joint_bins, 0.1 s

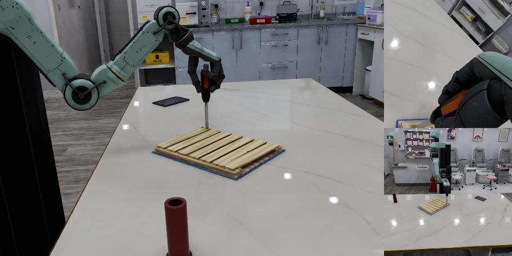R joints -74 26 106 0 -96 -1, 234 589 168, 1 -2 -100, 26 96 -1, 19, tips 19 37 148, 30 73 149, 7 76 149, -14 51 67. Torso joints 593. Base. Camera 1287 -96 445, -82 48 -32, 52 85 -5

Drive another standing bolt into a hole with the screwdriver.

128 128 128 128 128 128 9 128 128 128 128 128 128 128 128 128 128 128 128 128 128 128 128
